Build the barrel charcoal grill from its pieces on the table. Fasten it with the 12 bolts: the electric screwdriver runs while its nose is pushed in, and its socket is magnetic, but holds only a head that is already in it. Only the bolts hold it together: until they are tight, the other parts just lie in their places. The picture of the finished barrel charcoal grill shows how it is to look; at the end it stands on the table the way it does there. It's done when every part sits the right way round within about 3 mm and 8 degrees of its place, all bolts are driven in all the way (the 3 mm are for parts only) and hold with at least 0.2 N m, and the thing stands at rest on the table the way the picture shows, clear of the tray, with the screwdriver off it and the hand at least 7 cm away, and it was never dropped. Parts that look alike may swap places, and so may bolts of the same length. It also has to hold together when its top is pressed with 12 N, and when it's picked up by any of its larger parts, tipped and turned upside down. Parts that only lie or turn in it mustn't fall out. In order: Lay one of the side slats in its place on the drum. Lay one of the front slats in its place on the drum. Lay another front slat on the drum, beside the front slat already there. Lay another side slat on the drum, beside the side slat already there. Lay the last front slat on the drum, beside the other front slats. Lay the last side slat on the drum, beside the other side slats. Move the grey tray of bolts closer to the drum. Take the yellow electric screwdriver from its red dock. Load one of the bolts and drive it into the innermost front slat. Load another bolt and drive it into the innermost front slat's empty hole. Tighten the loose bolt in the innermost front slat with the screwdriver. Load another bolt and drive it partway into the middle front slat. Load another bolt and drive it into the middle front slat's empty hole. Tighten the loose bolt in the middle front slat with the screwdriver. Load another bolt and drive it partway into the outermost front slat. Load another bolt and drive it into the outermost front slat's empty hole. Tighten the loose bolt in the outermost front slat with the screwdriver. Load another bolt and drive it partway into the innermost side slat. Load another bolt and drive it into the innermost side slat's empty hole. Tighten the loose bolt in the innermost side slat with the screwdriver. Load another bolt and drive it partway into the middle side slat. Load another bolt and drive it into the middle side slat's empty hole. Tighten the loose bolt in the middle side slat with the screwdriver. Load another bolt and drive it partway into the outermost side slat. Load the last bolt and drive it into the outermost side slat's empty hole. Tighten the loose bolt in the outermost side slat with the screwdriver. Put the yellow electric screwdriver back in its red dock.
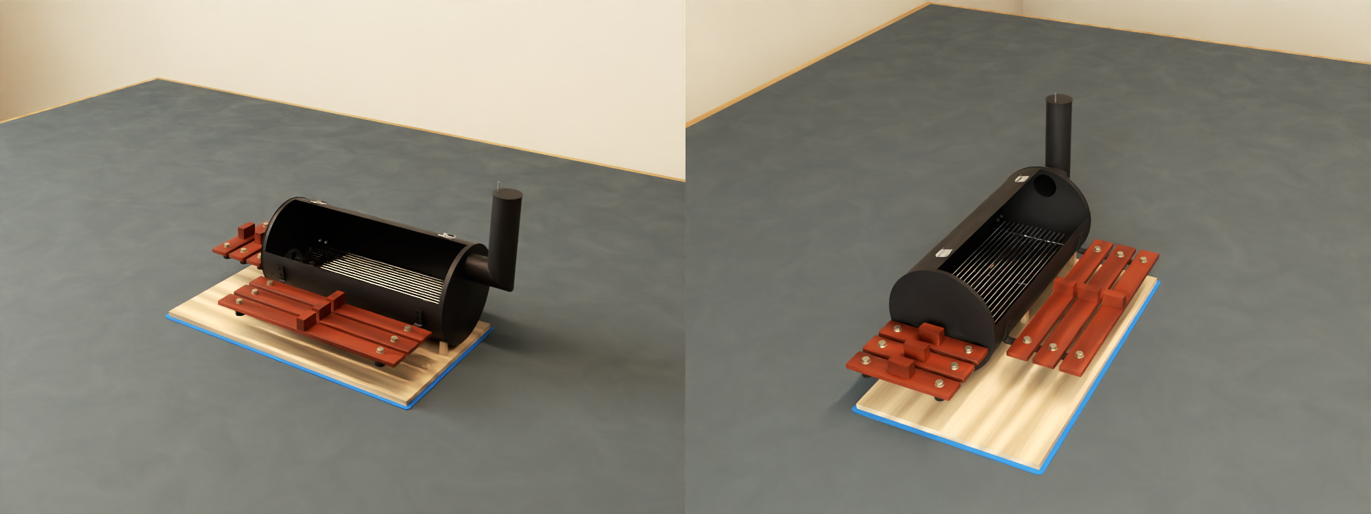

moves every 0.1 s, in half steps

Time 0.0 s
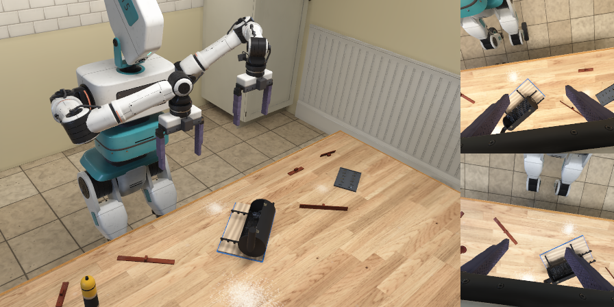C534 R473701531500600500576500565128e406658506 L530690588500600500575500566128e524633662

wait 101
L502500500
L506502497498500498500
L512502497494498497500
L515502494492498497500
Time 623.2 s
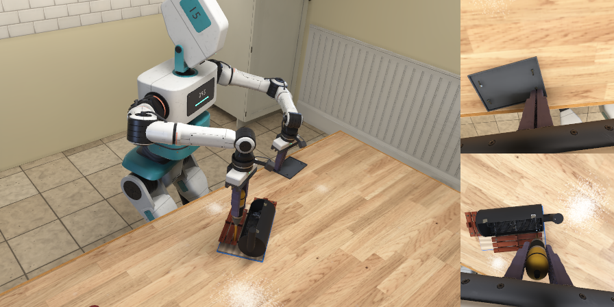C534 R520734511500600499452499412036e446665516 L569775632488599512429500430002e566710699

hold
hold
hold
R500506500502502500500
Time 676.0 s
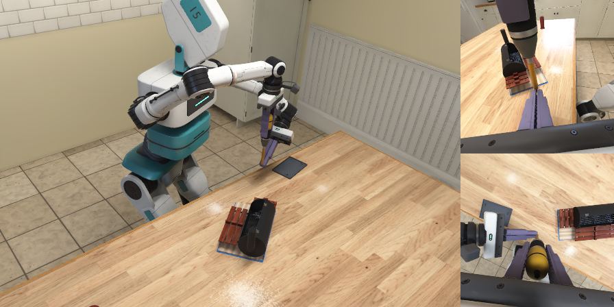C534 R547710595500600500451500413036e484643555 L547747597461556427412499547002e558724718

R500500500
R498502498
hold
R500500496 L500496500498500500500
R500500498 L498496498489500505500
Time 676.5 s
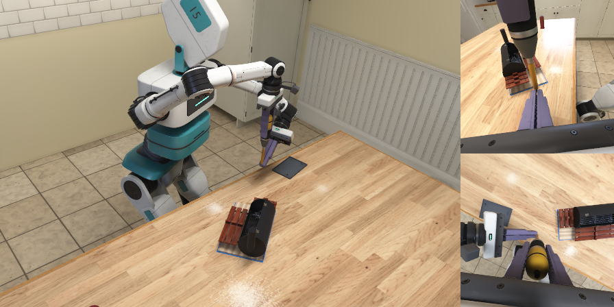C534 R546710595500600500451500413036e484643554 L547747597461556427412499547002e558724718

L496498497477500511500
R500502502 L496500498472500515500
R500502504 L498500498472500515500
L500498498481500510500
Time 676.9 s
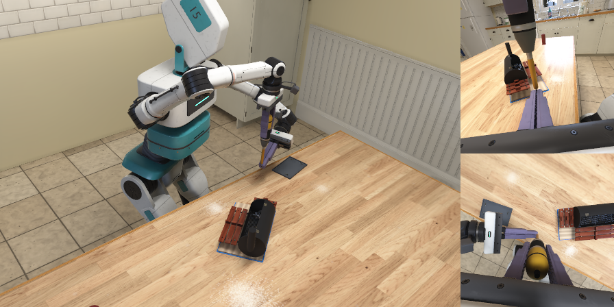C534 R546710595500600500451500413036e484643554 L547748596457541419412499547002e552731722

hold
R500500500 L500496498498500500500
L498498500
hold
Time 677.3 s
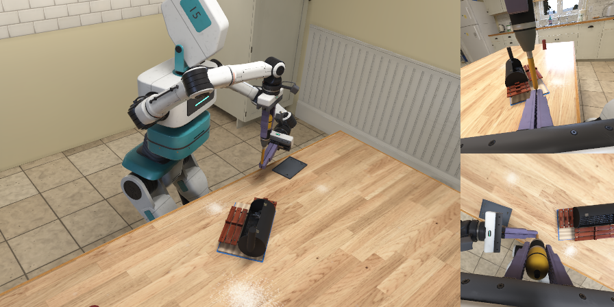C534 R546710595500600499451499413036e484643554 L547748596456535417412500547002e551732722

hold
L500498500498500500509
hold
hold
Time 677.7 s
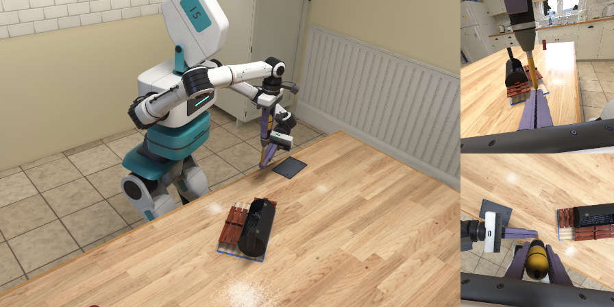C534 R546710595500600500451499413036e484643554 L547748596456534417412500547002e551733722

hold
hold
L500498500500500502509
hold
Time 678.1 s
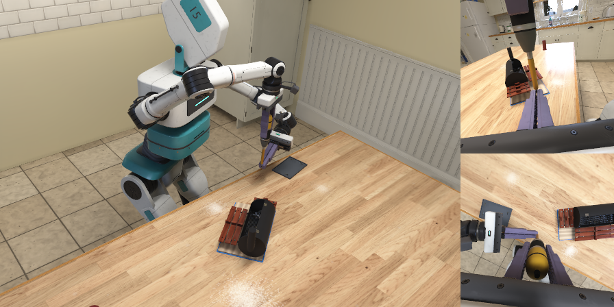C534 R546710595500600499451500413036e484643554 L547748596456534417412499547003e551733722

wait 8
R500500500
R500502500
hold
hold
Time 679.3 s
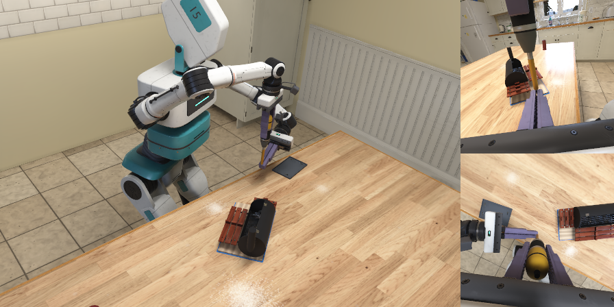C534 R546711595500600500451500413036e484643554 L547748596456534417412499547003e551733722

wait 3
R500500500
R500502500
R500504500 L498498500494502503500
L498496498483502508500
R502504498 L498494496473500513500
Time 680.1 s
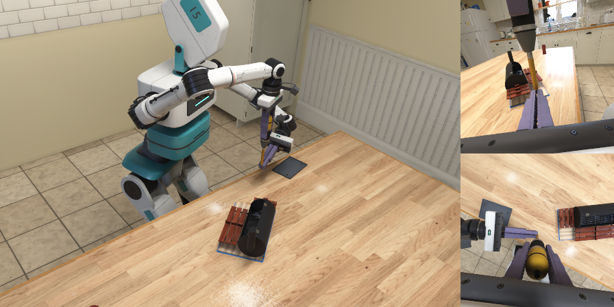C534 R546711595500600500451500413036e484643554 L547748596454529416412499548003e549735722

R502504500 L496494497470498516500
L496494498472500515500
R502506502 L498494496477500513500
L498496496481500510500
